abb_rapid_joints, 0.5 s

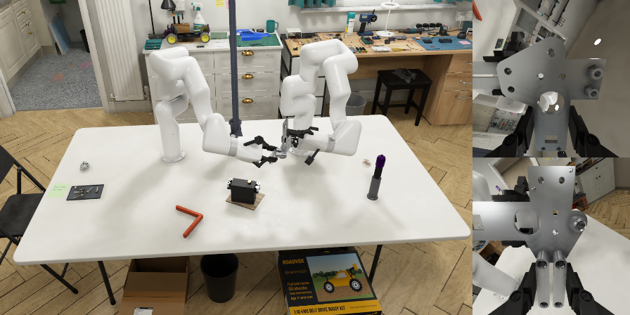R joints 52 9 -18 125 104 58 -103, 442 118 1011, -1 96 -27, 87 -12 -48, 39. L joints -10 6 -10 139 83 114 156, 430 191 1082, 0 -97 25, 50 22 84, 48. Camera 1769 -90 1938, -82 4 -58, 6 100 -2
T_ROB_R: MoveAbsJ [51.7,9.3,-18.5,125.3,104.1,57.6,-102.9], vmax, fine, tool0;
T_ROB_R: g_MoveTo 39.1;
T_ROB_L: MoveAbsJ [-9.9,6.0,-9.8,138.8,83.2,113.9,156.3], vmax, fine, tool0;
T_ROB_L: g_MoveTo 48.5;

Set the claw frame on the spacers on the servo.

T_ROB_R: g_MoveTo 28.0;
T_ROB_L: g_MoveTo 65.6;
